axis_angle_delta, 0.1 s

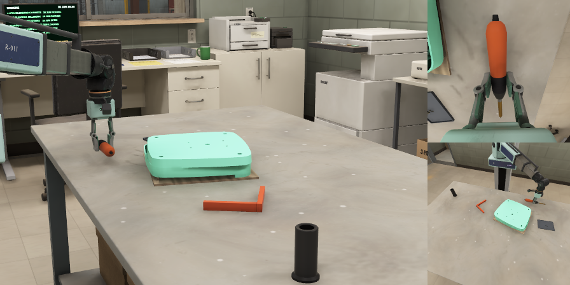R 483 489 47, 0 -2 -100, -100 4 0, 30. Base. Camera 43 -1250 473, 40 88 -23, 91 -42 -1

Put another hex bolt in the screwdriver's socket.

position: 3.9 -1.2 3.5; rotation: -0.95 -0.19 0.26 10.6; gripper: 0.0
